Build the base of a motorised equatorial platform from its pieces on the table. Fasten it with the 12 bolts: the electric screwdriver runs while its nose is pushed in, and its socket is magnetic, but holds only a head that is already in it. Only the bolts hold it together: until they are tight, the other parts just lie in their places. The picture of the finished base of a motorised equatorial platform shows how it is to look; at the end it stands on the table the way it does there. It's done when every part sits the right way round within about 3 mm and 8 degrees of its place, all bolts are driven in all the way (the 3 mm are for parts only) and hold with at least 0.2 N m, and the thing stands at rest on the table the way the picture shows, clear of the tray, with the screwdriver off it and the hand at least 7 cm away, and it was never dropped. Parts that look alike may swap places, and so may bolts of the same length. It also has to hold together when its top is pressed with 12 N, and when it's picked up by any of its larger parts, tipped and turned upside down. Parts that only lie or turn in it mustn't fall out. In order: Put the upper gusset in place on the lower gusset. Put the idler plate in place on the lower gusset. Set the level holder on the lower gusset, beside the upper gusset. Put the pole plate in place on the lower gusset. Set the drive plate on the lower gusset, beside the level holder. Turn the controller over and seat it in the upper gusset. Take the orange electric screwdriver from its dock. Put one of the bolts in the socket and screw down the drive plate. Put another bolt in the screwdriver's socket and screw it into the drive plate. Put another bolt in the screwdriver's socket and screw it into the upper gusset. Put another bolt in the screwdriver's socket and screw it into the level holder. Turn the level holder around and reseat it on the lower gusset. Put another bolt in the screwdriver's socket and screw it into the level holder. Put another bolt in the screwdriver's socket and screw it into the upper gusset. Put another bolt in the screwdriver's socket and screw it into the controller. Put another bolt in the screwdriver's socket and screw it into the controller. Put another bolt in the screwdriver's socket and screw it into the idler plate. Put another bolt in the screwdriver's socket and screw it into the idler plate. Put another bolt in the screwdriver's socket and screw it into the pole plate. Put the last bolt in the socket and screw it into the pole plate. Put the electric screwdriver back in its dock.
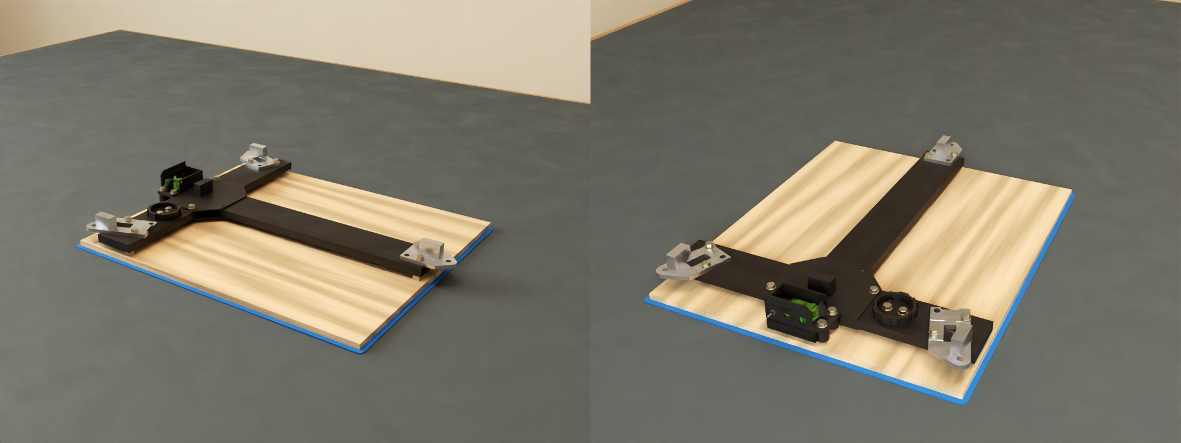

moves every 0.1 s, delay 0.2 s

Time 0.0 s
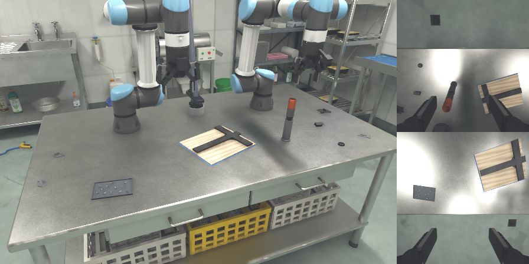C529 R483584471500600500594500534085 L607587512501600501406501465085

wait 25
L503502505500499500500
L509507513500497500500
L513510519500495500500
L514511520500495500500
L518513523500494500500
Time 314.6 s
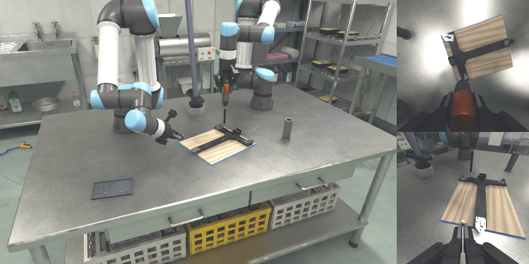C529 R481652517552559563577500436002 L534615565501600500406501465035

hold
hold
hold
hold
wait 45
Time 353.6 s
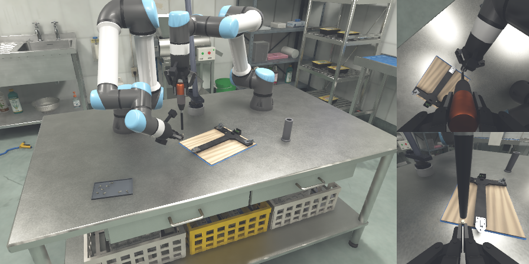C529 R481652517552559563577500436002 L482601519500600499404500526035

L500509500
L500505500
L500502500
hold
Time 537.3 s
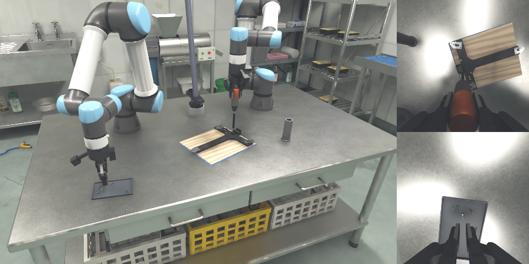C529 R413664453500600499467500594011 L545620561501600498406500465035

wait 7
R499502500 L500500500
R499506499 L499502500
R499509499 L499503500
R499511500500499500500 L500502500
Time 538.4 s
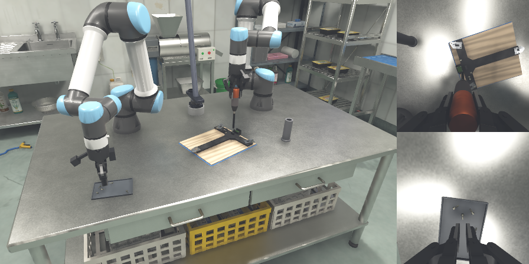C529 R412665453500600499467501594011 L545620561501600498406500465035

R499510500 L500502500
R500509500500500500500
R500506499 L500501500
L500501500
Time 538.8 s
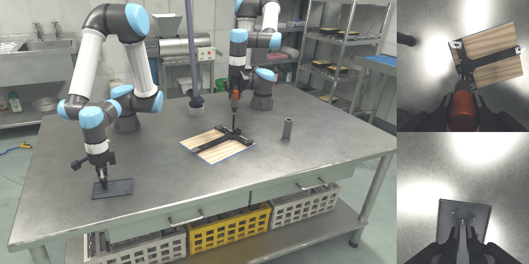C529 R412669452500600500466500594011 L545622561501600498406500465035

R500500500500500500503 L500502500
hold
R500500500500500500493 L500500500
hold
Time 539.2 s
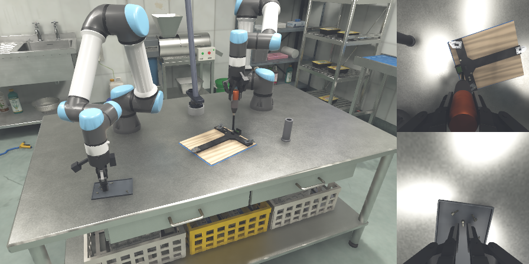C529 R412670452500600500467500594014 L545623561501600498406500465035

hold
hold
hold
R500500500500500500497
hold
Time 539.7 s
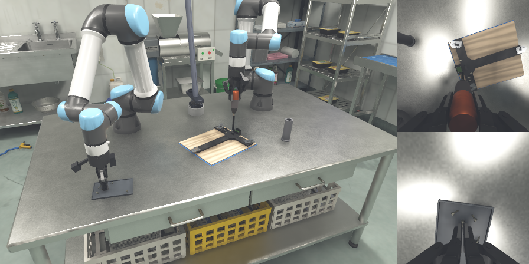C529 R412670452500600500467500594002 L545623561501600498406500465035

hold
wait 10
R500495500 L500501500
R500487500 L500503500
R504482503502503499500 L500504500
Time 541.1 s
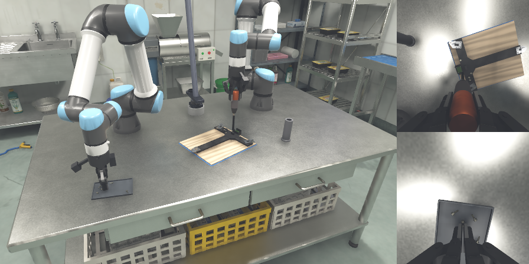C529 R412670452500600500467500594002 L545623561501600498406500465035

R509482509505508498500 L500504500
R513487513507511497500 L500504500
R516492515509513496500 L500504500
R517496517510515496500
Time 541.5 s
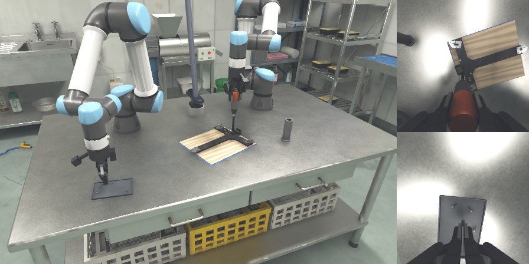C529 R414664454501600503472498596002 L545624561501600498406500465035

R517497517511515496500
R517497517511515496500
R518496517511515496500
R518496516510515497500 L500503500
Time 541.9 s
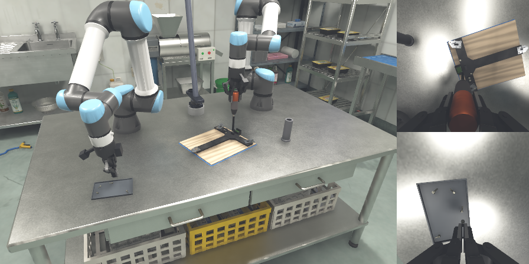C529 R421661461509598515493485599002 L545625561501600499406500465035

R517497516511515497500
R517497517512514498500
R517497516512514499500 L500503500
R516496515512514499500
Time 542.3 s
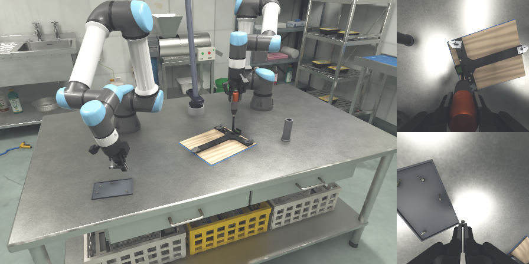C529 R429660469518594527514470594002 L545625561501600499406500465035

R516496516512514500500 L500504500
R516497516512514500500
R516497516513513500500
R516497515513513501500
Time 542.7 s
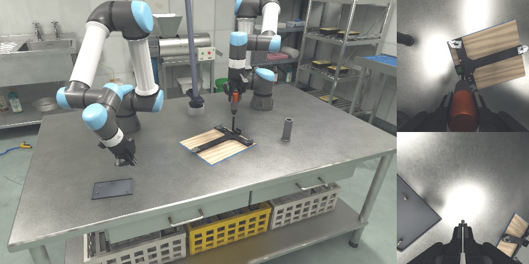C529 R436658476526589539533454582002 L545625561501600499406500465035

R516496515513513502500
R516496515513513502500
R515497515513512502500
R515497515513512503500 L501504500
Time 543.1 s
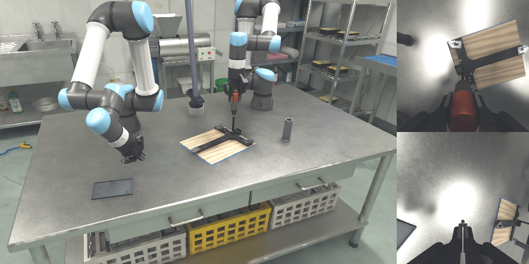C529 R443657483533581549550441564002 L545625561501600499406500465035

R515497514513512503500
R515496514514512503500
R515497514514511504500
R515497514514511505500
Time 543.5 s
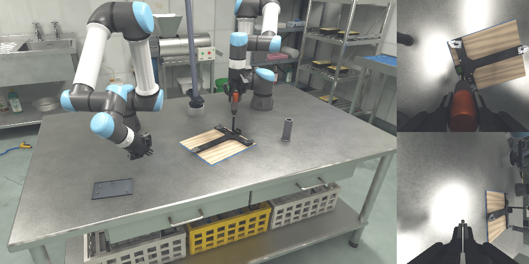C529 R450655490540572557563434541002 L545625561501600499406500465035

R515497514514511505500 L500504501
R515497514514510505500
R514498514514509505500
R514498514514509506500
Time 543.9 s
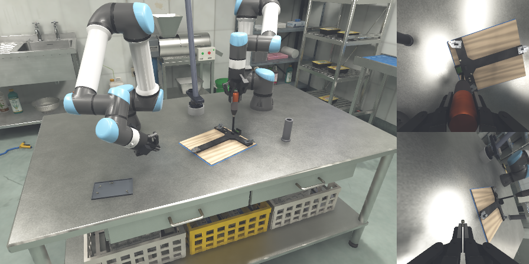C529 R457654497545562564573433514002 L545625561501600499406500465035

R514498514514509507500 L500504500
R514499514515509507500
R514500514515509507500
R514501514514508507500
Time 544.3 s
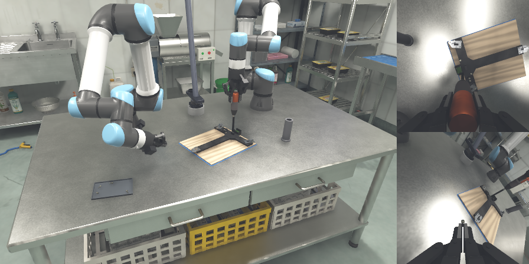C529 R464652503549553570579440490002 L545626561501600499406500465035

R514501513514507507500
R514501513515507508500
R514500513515508508500
R514500513515507508500
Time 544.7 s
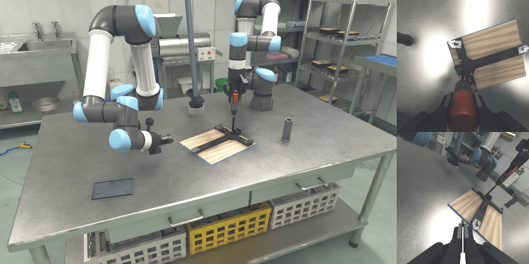C529 R470653509552542574583454468002 L545626561501600499406500465035

R514501512514507508500
R514501513514507507500
R513501513514508507500
R512501511513507507500
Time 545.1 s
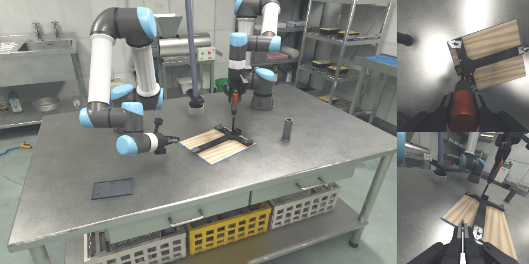C529 R477653515556532577583475450002 L545626561501600499406500465035

R510500510511506506500
R508500508509504505500
R506500505506503503500
R503501503503502502500
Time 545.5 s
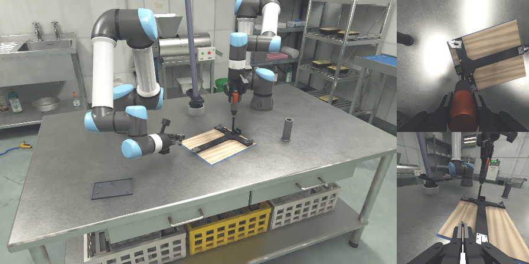C529 R482653520561523576579494439002 L545626561501600499406500465035

R501500501
hold
hold
hold
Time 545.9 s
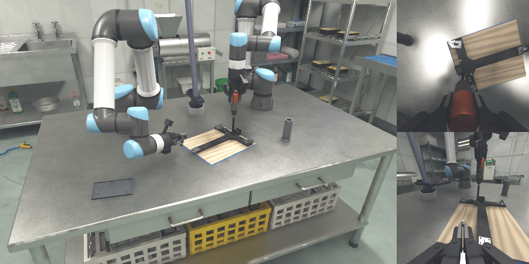C529 R484653522562521576577501436002 L545626561501600499406500465035

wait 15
L500498500
L500492500
L500483500
L498473498500501500500
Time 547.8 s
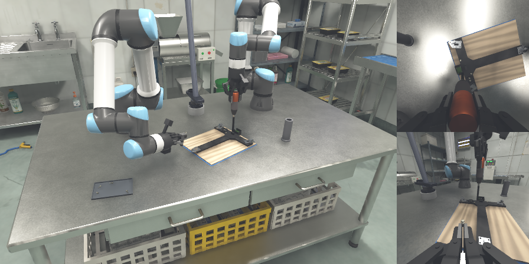C529 R484653522562521576577501436002 L545625561501600499406500465035

L486474491500504500500
L473481484500508500500
L466487479500511500500
L462489475500512500500
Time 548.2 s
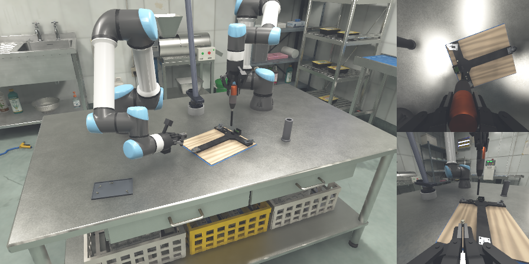C529 R484653522562521576577501436002 L541615558501600498405500469035

L461490475500512500500
L461489476500512501500
L461490477500512501500
L461492477500512501500
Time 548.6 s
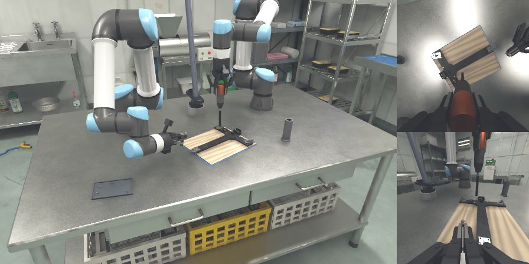C529 R484653522562521576577501437002 L524610548502600498401501487035

L462492475500512501500
L463491474500511501500
L464490474500511501500
L466491476500512501500
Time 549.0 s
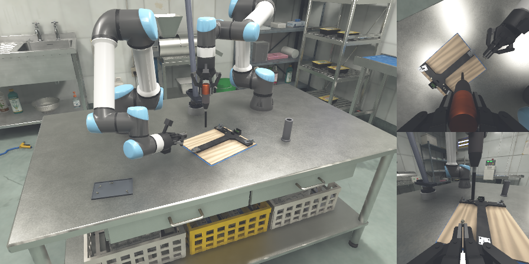C529 R484653522562521576577501436002 L507607537501600499400501505035

L468491478500511501500
L469492481499509501500
L477496485499506500500
L486500490500504500500
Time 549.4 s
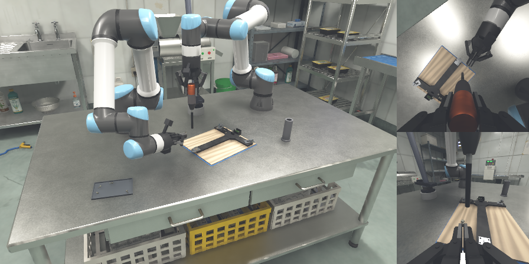C529 R484653522562521576577501436002 L492603527500600499402500521035

L494501496500502501500
hold
hold
hold
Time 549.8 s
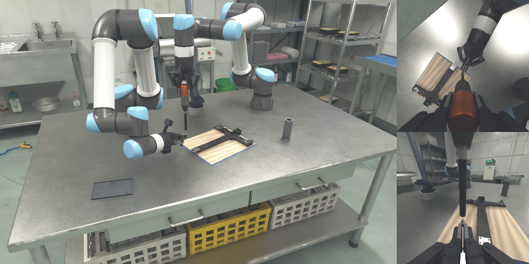C529 R484653522562521576577501436002 L486603524500600499404500527035

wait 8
L500500500
L499501499
L499502498
L500503499
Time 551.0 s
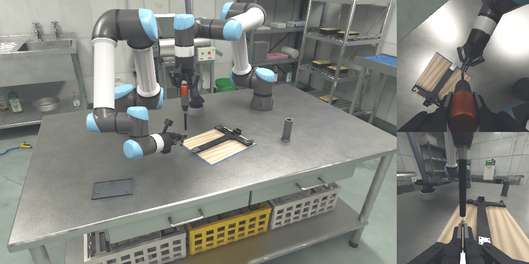C529 R484653522562521576577501436002 L486603524499600499404500527035

L500504500
L500503500
L500502500
hold
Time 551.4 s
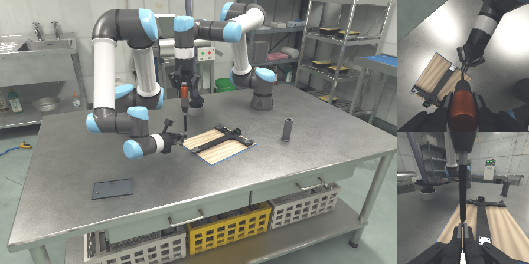C529 R484653522562521576577501436002 L486605523499600499404500527035

hold
hold
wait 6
L500500500500494500500
L500500500500477500500
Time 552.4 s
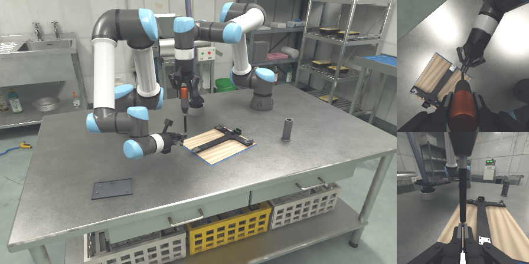C529 R484653522562521576577501436002 L486606523499600499404500527035

L500500500500462500500
L499500500500456500500
L500500500500458500500
L500500500500474500500
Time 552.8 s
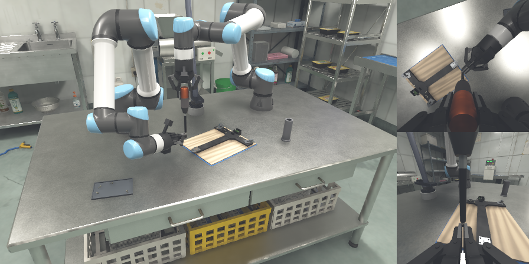C529 R484653522562521576577501436002 L486606523500600499400500494035

L500500500500494500500
L500500500500510500500
L500500500500517500500
L500501500500506500500
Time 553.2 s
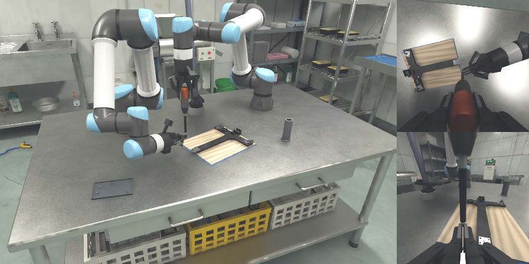C529 R484653522562521576577501436002 L486606523501600498409500459035

L500501500500492500500
L500500500500494500500
L500500500500502500500
hold
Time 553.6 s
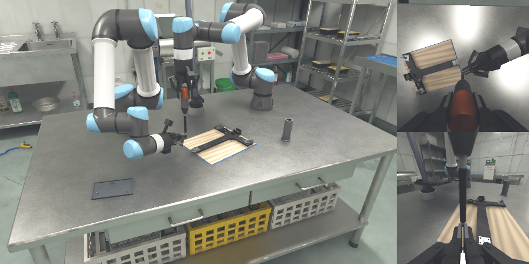C529 R484653522562521576577501436002 L486606523501600498407500462035

hold
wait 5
R500499500501500499500
hold
L500501500
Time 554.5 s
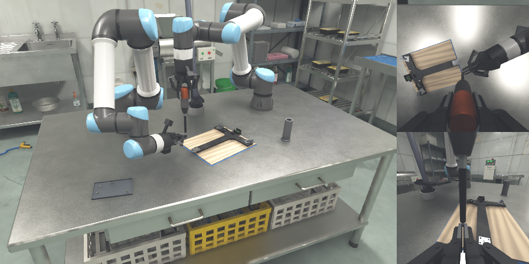C529 R484653522562521576577500436002 L486606523501600498406500465035

L500501500500487500500
L500501500500468500500
L500501500500457500500
L500500500500455500500
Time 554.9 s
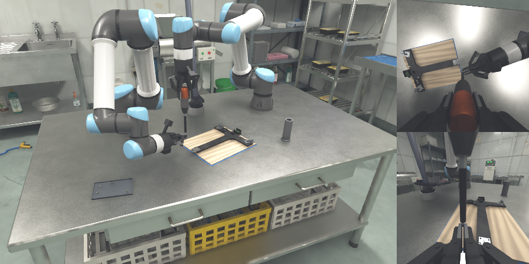C529 R484653522562520576577500436002 L486606523501600498413500451035

L500501500500465500500
L500501500499483500500
L500501500499502501500
L500500500500516501500
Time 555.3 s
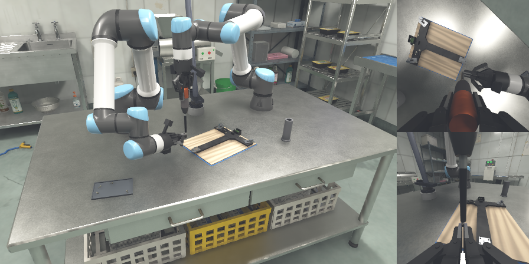C529 R484653522562520576577500436002 L486606523502600499451501413035

L500501500500513500500
L500501500500498500500
L500501500500492500500
L500501500500498500500
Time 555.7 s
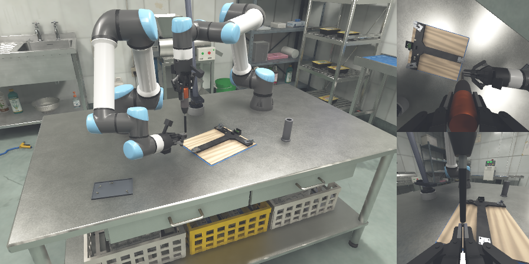C529 R484653522562520576577500436002 L486606523502600499443500418035

L500501500500503500500
hold
L500501500500501500500
hold
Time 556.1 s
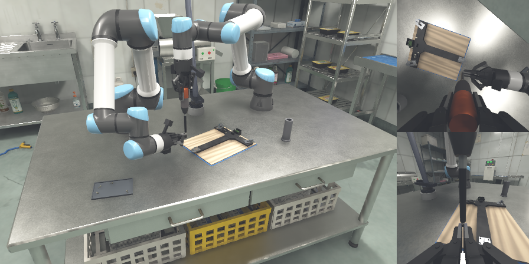C529 R484653522562521576577500436002 L486606523502600499445500416035

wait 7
L500499500500503500500
L500497500500506500500
L500497500500510500500
L500497499500514500500
L500497499500520500500
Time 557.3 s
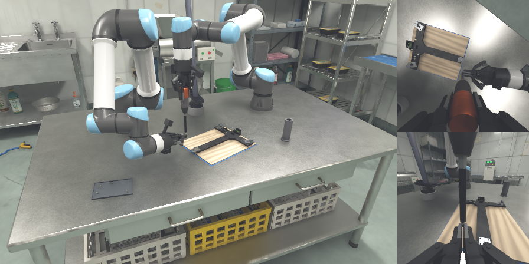C529 R484653522562520576577500436002 L486606523502600499441500419035

L500497500500525500500
L500497500500527500500
L501497500500528500500
L500497500500529500500
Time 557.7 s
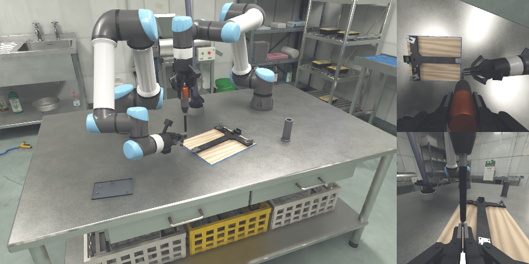C529 R484653522562520576577500436002 L486605523502600499420500440035

L500496500500528501500
L500497500500528500500
L500497500500527500500
L500498500500524500500
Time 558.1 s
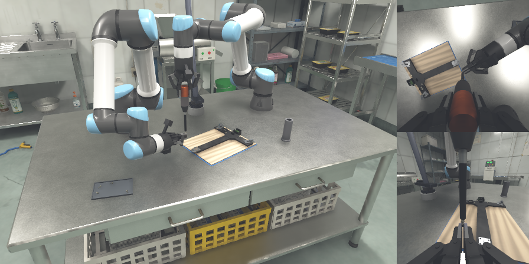C529 R484653522562520576577500436002 L486604523501600499403500474035

L501497500500520500500
L500498500500515500500
L500498500500511500500
L500499500500506500500
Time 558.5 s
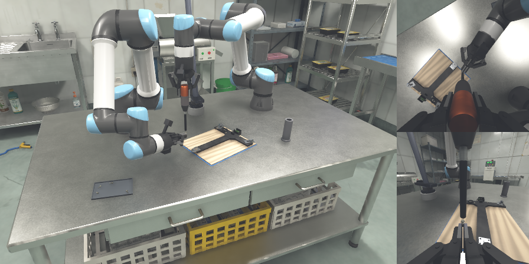C529 R484653522562520576577500436002 L486603523500600499401500517035

hold
hold
hold
hold
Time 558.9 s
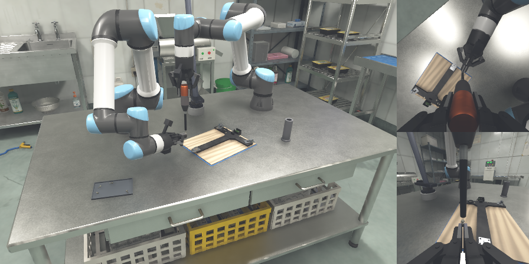C529 R484653522562520576577500436002 L486603523499600499404500526035

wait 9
L500501501
L500503501
L500504500
L500503500
L500503500
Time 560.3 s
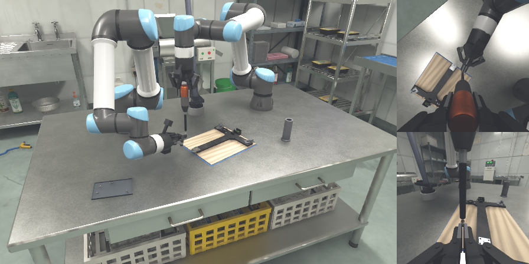C529 R484653522562520576577500436002 L486604523499600499404500526035

L500502500
L500501500
hold
hold
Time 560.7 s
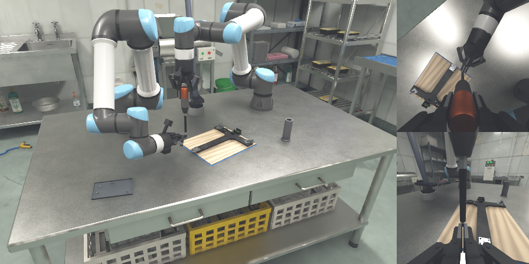C529 R484653522562520576577500436002 L486606523499600499404500526035

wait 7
L500500500500490500500
L500500500500471500500
L500500500500459500500
L500500500500455500500
L500499500500461500500
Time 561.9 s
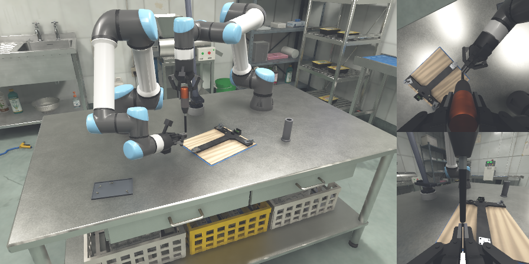C529 R484653522562520576577500436002 L486606523500600499400500498035

L500499500500480500500
L500499500500499500500
L500499500500513500500
L500499500500515500500
